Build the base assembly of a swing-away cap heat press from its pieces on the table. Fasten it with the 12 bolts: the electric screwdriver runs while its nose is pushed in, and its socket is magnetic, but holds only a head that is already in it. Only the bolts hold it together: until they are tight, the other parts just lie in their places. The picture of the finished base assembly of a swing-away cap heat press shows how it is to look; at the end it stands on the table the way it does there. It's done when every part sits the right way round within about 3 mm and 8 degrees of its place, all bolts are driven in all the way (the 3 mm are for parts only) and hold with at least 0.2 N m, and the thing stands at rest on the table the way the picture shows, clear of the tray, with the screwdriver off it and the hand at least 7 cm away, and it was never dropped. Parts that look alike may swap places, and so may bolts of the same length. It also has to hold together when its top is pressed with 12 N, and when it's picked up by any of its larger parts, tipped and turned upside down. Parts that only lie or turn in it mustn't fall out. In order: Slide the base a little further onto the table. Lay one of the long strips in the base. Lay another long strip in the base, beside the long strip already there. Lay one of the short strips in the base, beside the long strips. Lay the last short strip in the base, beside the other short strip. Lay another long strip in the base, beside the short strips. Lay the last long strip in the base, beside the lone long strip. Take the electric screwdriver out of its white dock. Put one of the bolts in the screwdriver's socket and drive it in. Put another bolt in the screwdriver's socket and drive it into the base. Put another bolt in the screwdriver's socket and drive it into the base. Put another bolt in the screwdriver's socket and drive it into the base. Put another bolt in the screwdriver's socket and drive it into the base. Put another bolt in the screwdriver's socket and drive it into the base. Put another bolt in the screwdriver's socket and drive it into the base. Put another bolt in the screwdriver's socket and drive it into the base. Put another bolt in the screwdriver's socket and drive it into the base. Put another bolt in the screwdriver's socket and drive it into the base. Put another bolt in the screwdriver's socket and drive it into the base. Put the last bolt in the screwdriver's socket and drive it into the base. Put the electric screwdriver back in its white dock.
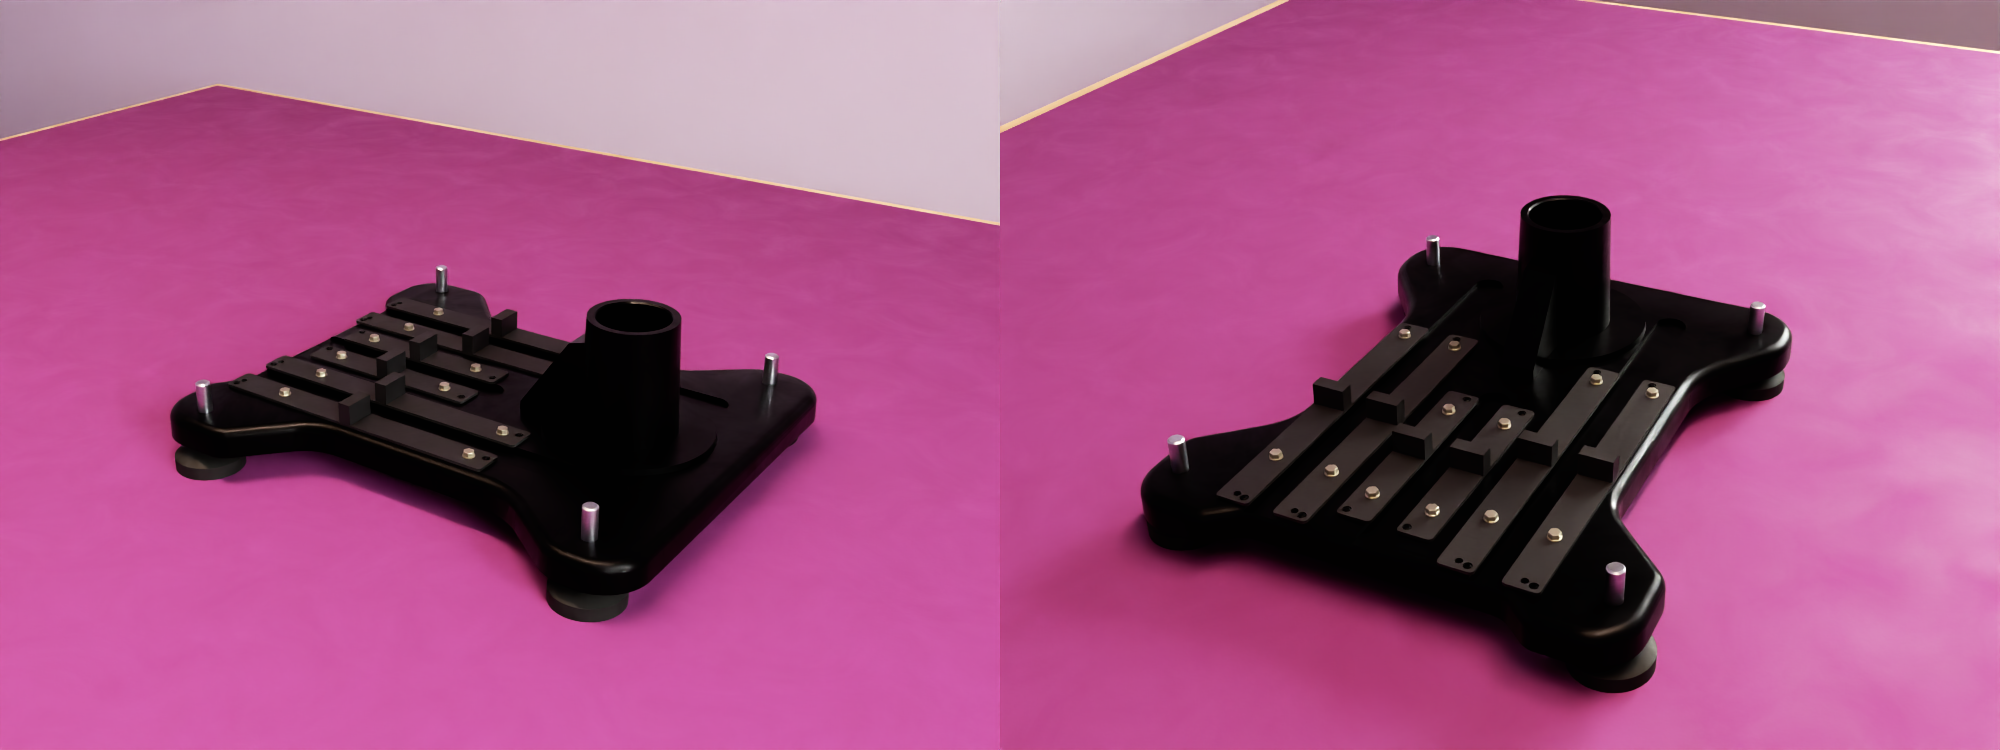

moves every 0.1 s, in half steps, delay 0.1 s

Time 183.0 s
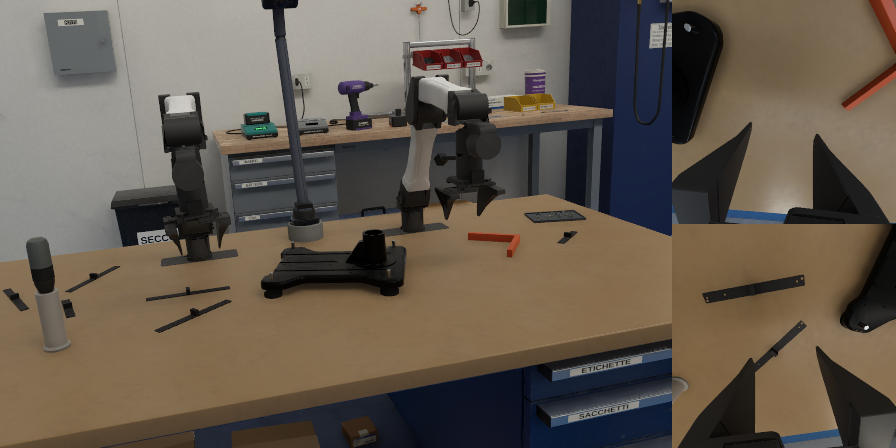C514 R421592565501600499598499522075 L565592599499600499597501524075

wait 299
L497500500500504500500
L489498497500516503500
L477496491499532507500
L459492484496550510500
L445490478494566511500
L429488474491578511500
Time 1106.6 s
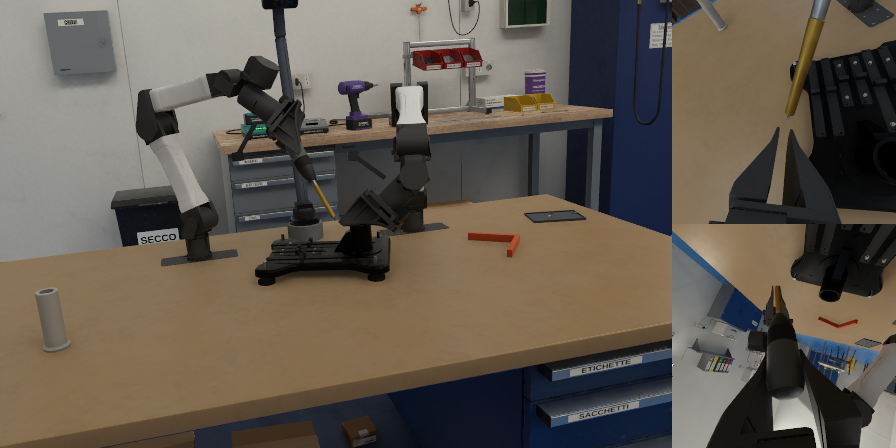C514 R475550604574555463512544589037 L497586583425566491521536591012

L500498503
hold
hold
hold
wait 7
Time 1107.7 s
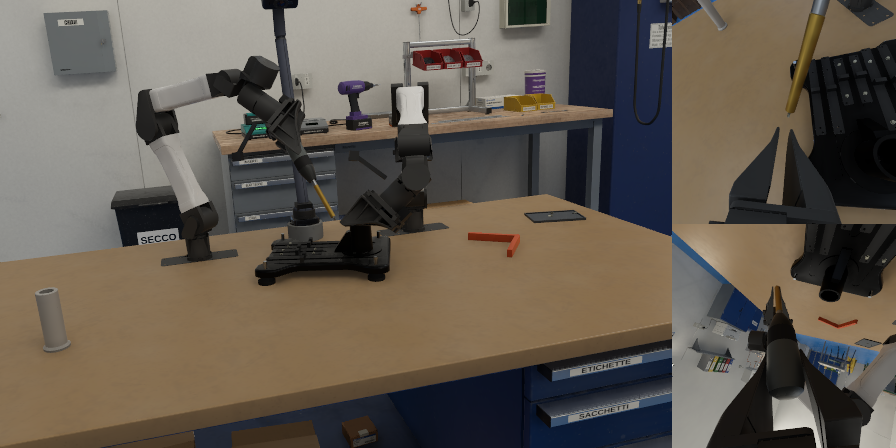C514 R475550604574555463512544589037 L497586583425565492521536591012

hold
hold
hold
hold
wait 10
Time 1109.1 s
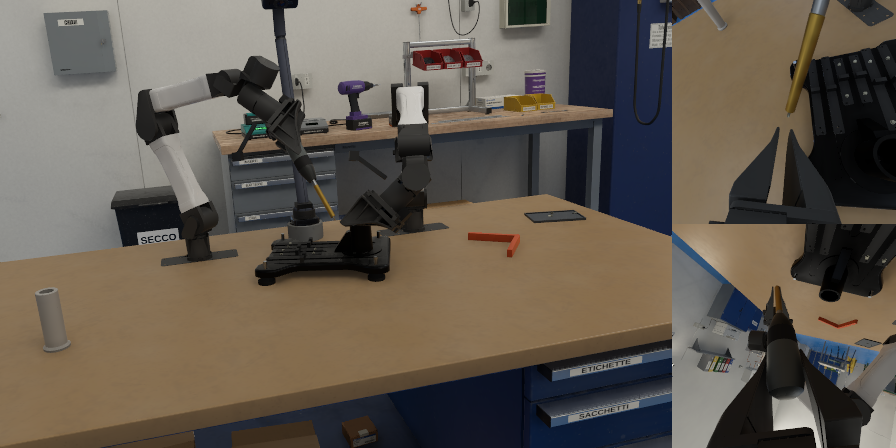C514 R475550604574555463512544589037 L497586583425565492521536591012

hold
hold
hold
hold
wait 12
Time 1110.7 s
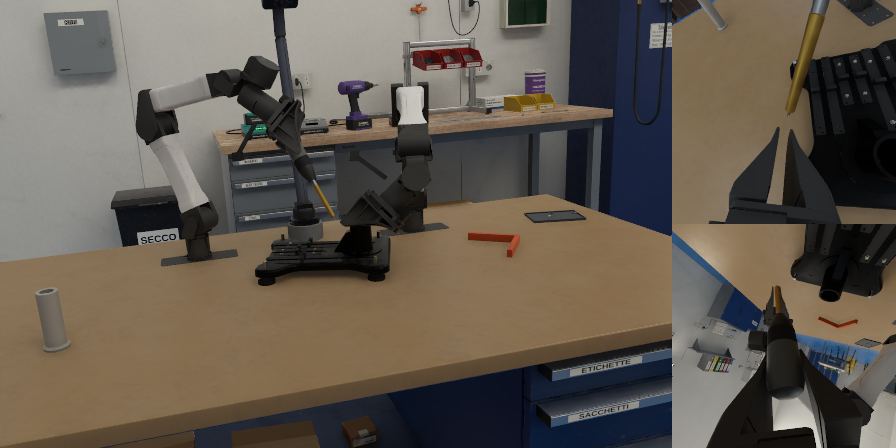C514 R475550604574555463512544589037 L497586583425565492521536591012

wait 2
R511478492496502490500 L501502499
R500494497507510496500 L509512492497502500500
R489510503521520502500 L524524482493500496500
R474524508537532509500 L554534472493496490500
R462532510548542515500 L585540464493490484500
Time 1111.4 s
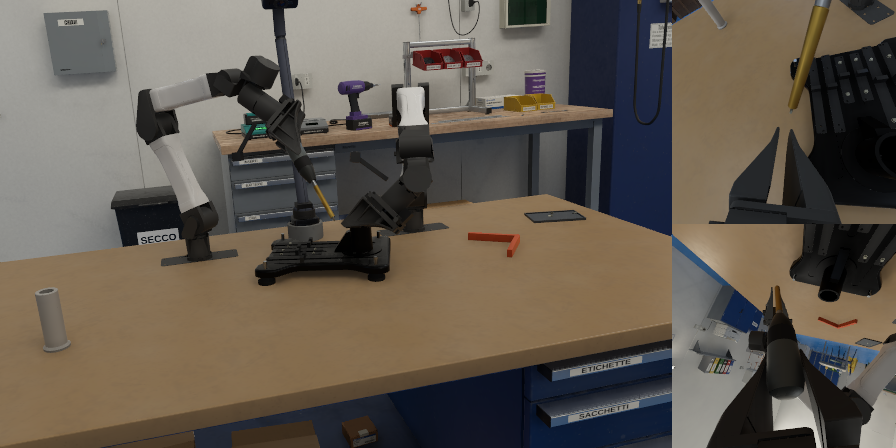C514 R474551604573558463514540591037 L498587582425566491520535591012

R452532511554550520500 L612538460493484479500
R448530512556554523500 L629536466493480476500
R445528515555556524500 L637534469496478476500
R442526518552558524500 L640534474496478476500
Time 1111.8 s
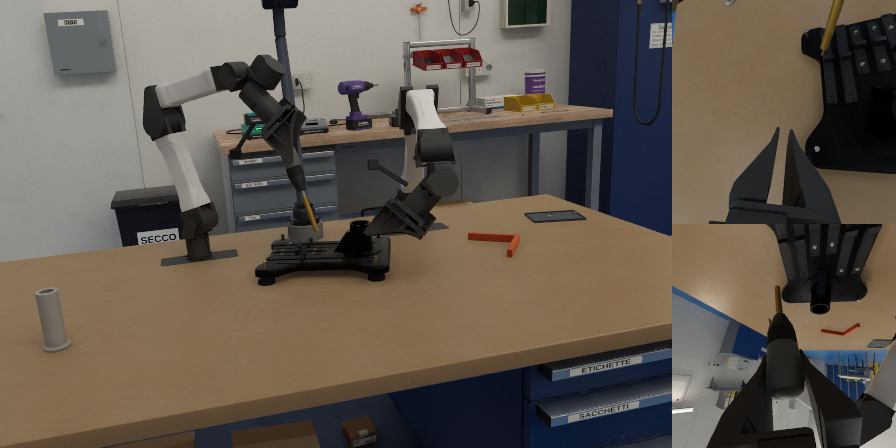C514 R469556605559573465530520593037 L514591575431570482514538592012

R445522518549558524500 L643534477499478476500
R452516517545554523500 L643534486500480477500
R466510508537548517500 L644530490500480477500
R480512503527538510500 L644528498503480477500
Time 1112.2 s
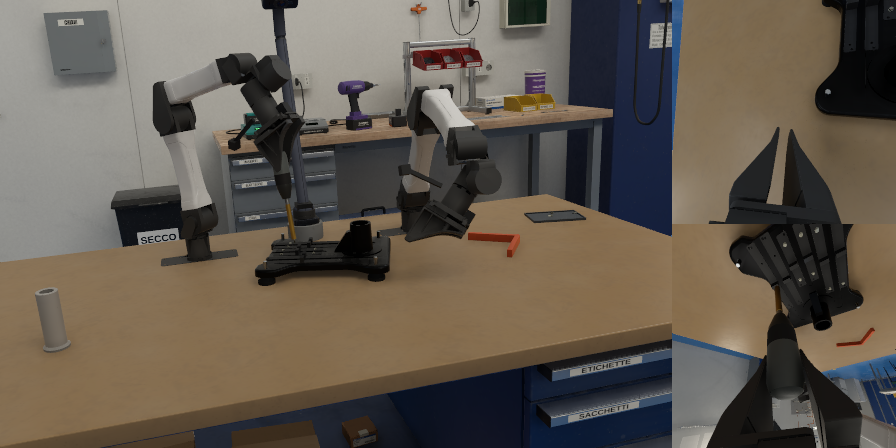C514 R462559606541587471552504586037 L536595571441576472505538592012

R493520496516524504500 L644528507503480477500
R501526493507512499500 L644530518504480479503
R504524493503504497500 L643530528507482479500
R506516494499500496500 L640528534507482479496
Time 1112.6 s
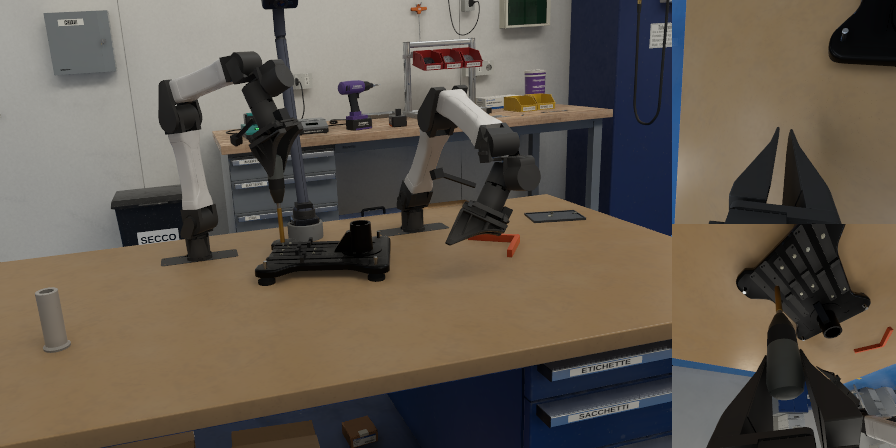C514 R459563606532592475562500579037 L560599571454582465496538593015

L637526536507482479500
L633526543509482480500
L631526550510482482500
L630524558510482482500
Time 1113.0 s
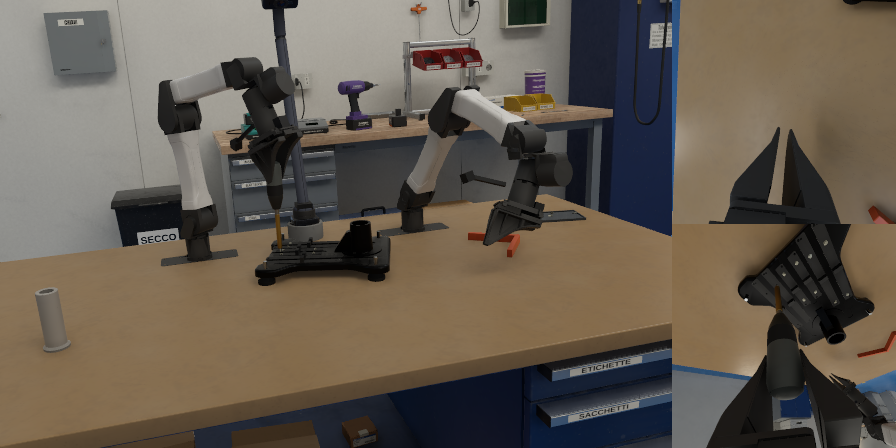C514 R459564606532591475562500579037 L579601575464585462490537592011

L630524563513482482500
L627526569513484482500
L624526574514484483500
L618526583516484485500
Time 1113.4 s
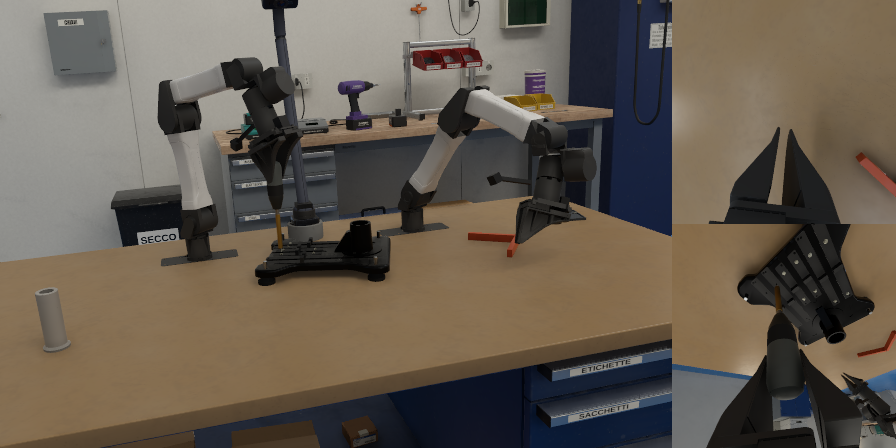C514 R459564606532591475562500579037 L598604583476589462482534592011

L612524591514484486500
L608522598516484487500
L605520604516484487500
L602518610517484489500
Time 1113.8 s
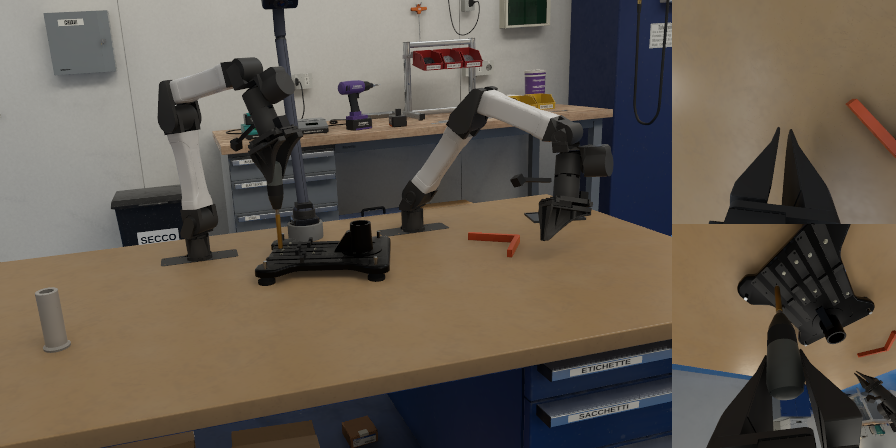C514 R459564606532591475562500579037 L616606595485592465474531591011

L597518615517486489500
L588518621518486490500
L580520624520486492500
L573520628521486493500
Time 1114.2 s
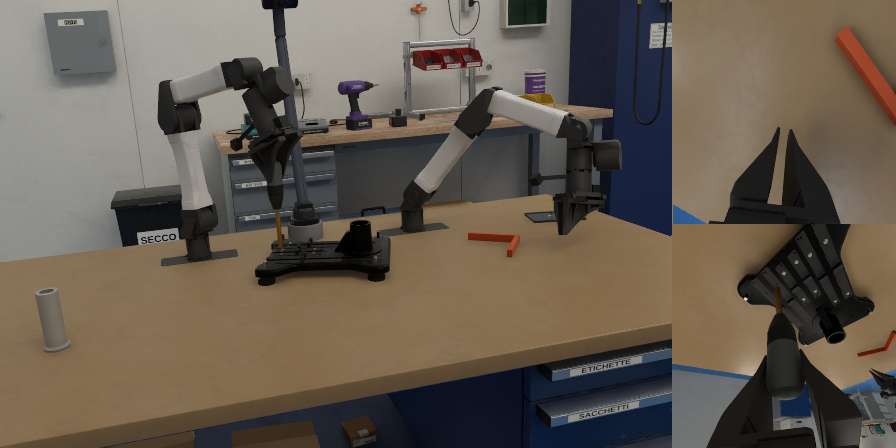C514 R459564606532591475562500579037 L632608611494595470465527590011

L568518632520486494500
L564514636520486494500
L558508642518486496500
L553508645520486497500
